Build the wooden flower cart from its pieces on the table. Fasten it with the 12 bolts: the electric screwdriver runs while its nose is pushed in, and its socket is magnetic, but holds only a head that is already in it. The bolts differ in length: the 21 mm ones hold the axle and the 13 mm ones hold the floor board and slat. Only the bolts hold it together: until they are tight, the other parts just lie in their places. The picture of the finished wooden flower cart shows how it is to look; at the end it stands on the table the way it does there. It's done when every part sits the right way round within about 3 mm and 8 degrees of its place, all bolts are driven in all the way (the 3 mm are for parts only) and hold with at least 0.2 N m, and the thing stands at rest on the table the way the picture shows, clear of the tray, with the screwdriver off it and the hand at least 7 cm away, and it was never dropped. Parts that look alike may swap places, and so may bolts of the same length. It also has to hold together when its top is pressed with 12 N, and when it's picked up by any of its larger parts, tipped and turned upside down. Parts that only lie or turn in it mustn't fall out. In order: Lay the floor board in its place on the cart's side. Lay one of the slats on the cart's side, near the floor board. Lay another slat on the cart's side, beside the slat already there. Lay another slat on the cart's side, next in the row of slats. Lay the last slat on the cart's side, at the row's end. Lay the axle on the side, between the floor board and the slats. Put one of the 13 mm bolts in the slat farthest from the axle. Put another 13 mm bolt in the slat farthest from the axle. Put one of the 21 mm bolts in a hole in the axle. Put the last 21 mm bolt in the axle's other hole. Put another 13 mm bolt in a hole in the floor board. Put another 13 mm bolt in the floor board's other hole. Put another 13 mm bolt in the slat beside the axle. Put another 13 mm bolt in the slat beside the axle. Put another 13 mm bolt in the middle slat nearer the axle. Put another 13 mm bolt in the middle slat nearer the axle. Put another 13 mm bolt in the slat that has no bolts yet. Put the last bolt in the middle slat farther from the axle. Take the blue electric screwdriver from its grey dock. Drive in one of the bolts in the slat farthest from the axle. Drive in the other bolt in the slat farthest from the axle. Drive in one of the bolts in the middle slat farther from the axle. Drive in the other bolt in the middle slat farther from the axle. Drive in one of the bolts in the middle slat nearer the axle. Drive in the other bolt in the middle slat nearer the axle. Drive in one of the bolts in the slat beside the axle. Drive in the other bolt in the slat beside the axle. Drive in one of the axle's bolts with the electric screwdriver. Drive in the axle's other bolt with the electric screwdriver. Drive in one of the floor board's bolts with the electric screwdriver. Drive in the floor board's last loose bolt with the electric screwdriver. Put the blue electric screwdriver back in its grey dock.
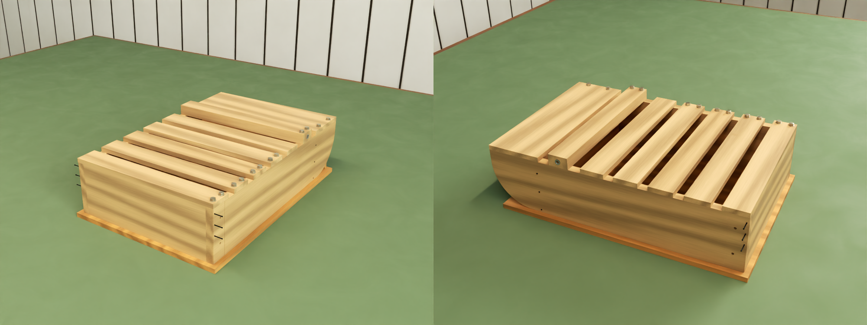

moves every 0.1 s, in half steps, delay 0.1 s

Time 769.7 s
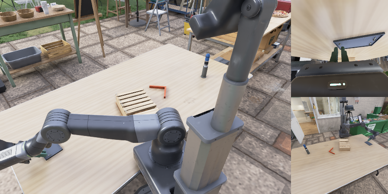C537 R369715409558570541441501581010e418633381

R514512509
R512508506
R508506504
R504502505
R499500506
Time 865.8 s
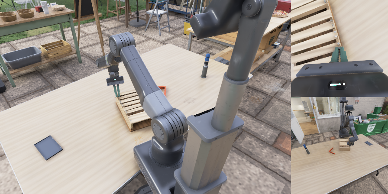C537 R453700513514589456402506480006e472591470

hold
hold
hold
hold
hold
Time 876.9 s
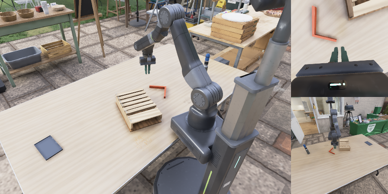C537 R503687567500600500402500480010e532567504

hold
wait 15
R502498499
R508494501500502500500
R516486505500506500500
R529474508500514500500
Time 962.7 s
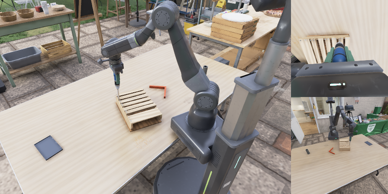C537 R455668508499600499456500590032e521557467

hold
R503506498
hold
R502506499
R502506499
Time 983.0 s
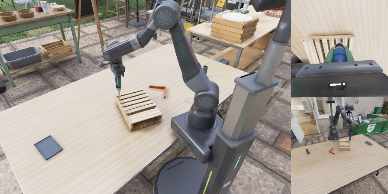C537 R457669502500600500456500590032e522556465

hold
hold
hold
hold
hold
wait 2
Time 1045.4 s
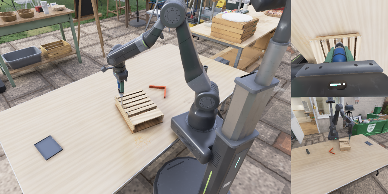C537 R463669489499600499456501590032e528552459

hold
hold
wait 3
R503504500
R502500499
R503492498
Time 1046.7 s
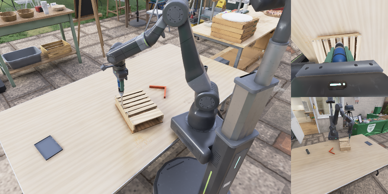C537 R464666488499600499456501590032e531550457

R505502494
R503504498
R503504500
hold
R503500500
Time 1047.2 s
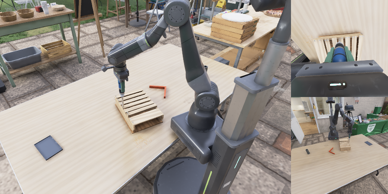C537 R464667486499600499456501590032e531550456

hold
hold
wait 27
R503500500
R502504499
R502508499
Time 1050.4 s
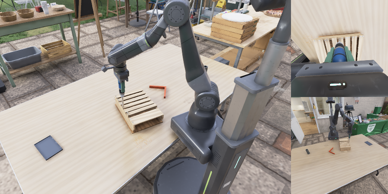C537 R464667486499600499456501590032e531550457

hold
R503506500
R503506500
hold
hold
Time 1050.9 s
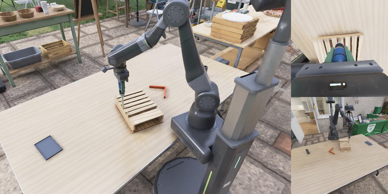C537 R464668486499600499456501590032e530551457

R503506500
R503508500
hold
hold
hold
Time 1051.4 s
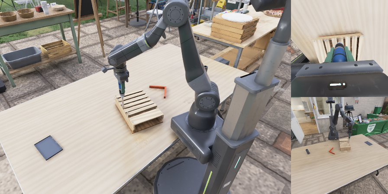C537 R464668486499600499456501590032e530551457

R502506499
hold
R502508499
hold
R503506500
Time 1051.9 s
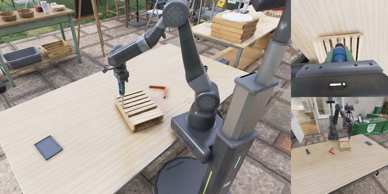C537 R464668486500600499456501590032e530551457

hold
R503506500
R502508499
hold
hold
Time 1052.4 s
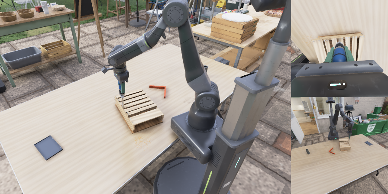C537 R464669486500600499456501590032e530551457

hold
hold
R503508500
hold
hold
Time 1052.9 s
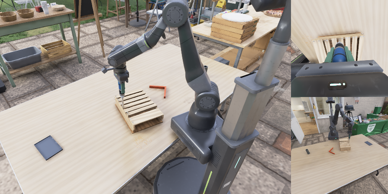C537 R464669486499600499456501590032e529551457

hold
hold
hold
R502508499
hold
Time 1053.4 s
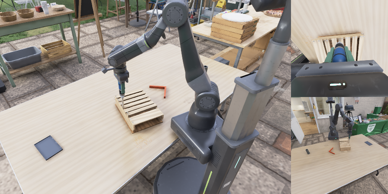C537 R464669486499600499456501590032e529551457

hold
hold
R503508500
hold
hold
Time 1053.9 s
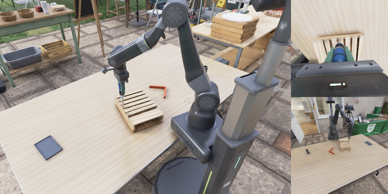C537 R464669486499600499456501590032e529551457

hold
hold
hold
R503508500
hold
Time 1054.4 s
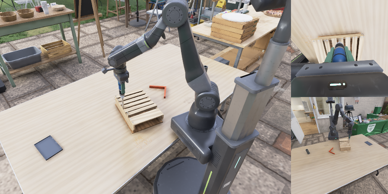C537 R464669486499600499456501590032e529551457

hold
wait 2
R502508499
hold
hold
R503508500
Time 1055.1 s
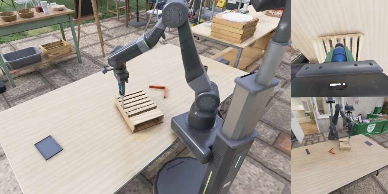C537 R464669486500600499456500590032e529551457

hold
hold
hold
hold
hold
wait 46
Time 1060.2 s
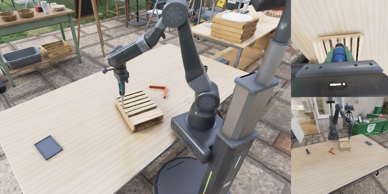C537 R464669486499600499456501590032e529551457

hold
hold
hold
hold
hold
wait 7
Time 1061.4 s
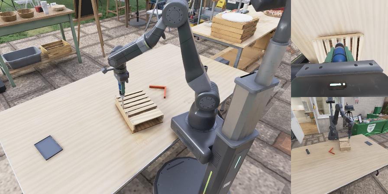C537 R464669486499600499456501590032e529551457

hold
hold
hold
hold
hold
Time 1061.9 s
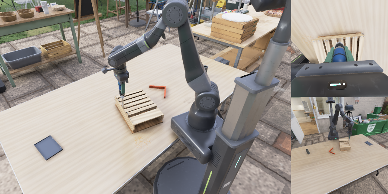C537 R464669486499600499456501590032e529551457

hold
hold
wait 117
R503502500
R503496500
R503490500
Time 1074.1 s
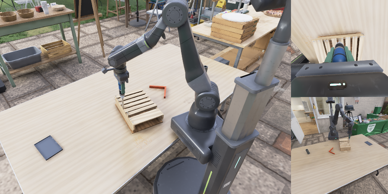C537 R464669486499600499456501590032e530551457

R502488499
R502488499
hold
hold
R503498500
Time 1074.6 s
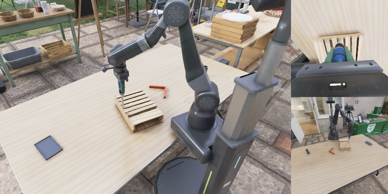C537 R464667486499600499456501590032e531550456

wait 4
R502494499
R502488499
R505482496
R510478490
R515480474
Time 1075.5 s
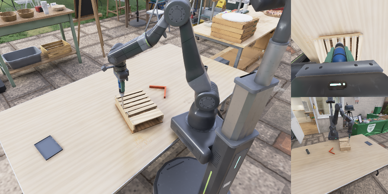C537 R464665486499600499456501590032e532550456

R523486455
R529494443
R532500443
R525502456
R515502474
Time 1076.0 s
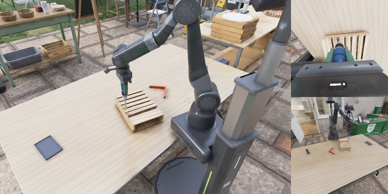C537 R470663474499600499456500590032e539546451

R509504488
R503504498
R501504502
hold
hold
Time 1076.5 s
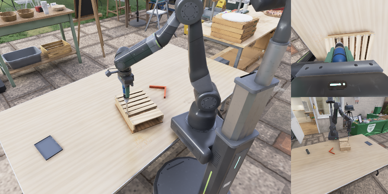C537 R472665471499600499456500590032e540546450

hold
hold
hold
hold
hold
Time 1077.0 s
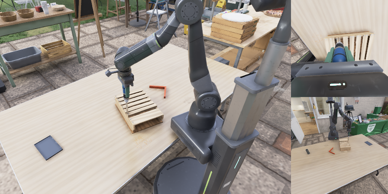C537 R472665471499600499456500590032e540546450

hold
hold
hold
hold
hold
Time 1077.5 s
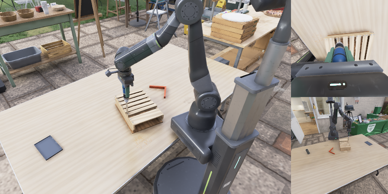C537 R472665471499600499456500590032e540546450

hold
hold
hold
hold
hold
hold
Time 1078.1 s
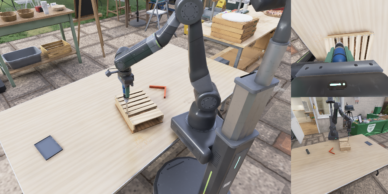C537 R472665471499600499456500590032e540546450

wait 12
R503504500
hold
R503506500
hold
hold
R502506499
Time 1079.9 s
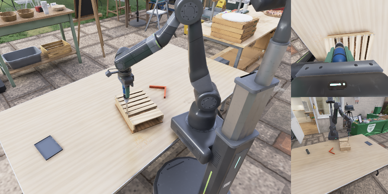C537 R472665471499600499456500590032e540546450

hold
hold
hold
R503506500
hold
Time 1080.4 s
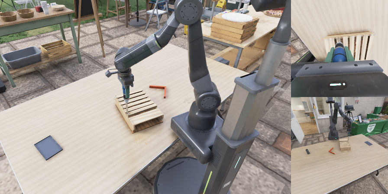C537 R472665471499600500456500590032e539546450

R503506500
hold
R503506500
hold
R503506500
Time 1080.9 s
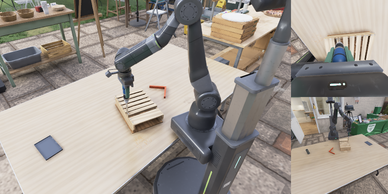C537 R472666471499600499456500590032e539546450

hold
R503506500
hold
R502506499
hold
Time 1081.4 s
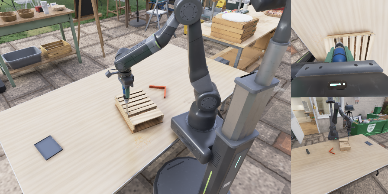C537 R472666471499600499456500590032e539546450

R503506500
R503506500
hold
R503506500
hold
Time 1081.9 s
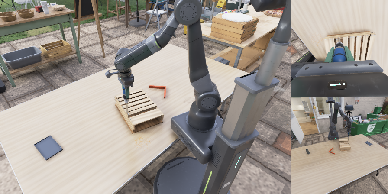C537 R472666471499600499456500590032e539547450

R503506500
hold
R503508500
hold
hold
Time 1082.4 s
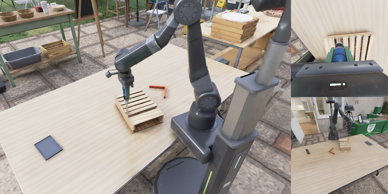C537 R472666471499600499456500590032e539547450

hold
hold
hold
hold
hold
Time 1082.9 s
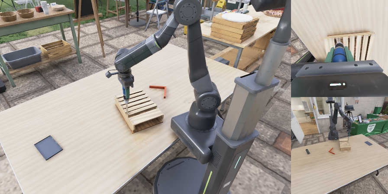C537 R472667471499600499456500590032e539547450

hold
R502506499
hold
R503506500
R503506500
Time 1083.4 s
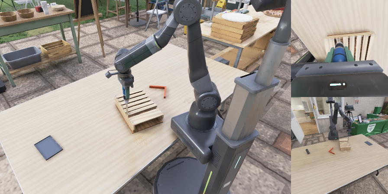C537 R472667471499600499456500590032e538547450

hold
hold
R503508500
hold
R503506500
